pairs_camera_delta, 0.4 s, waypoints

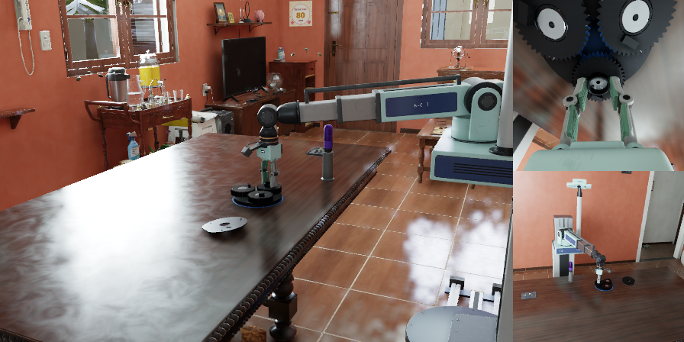R 44 35 1766, 2 96 29, -62 -21 76, 33. Base. Camera 578, -2 -96 -28

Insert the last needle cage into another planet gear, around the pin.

position x=-1 y=-1 z=+1 rotation rx=+0.0 ry=+0.2 rz=+0.3 grip=+15 | base forward=+0 left=+0 turn_left=+0.0
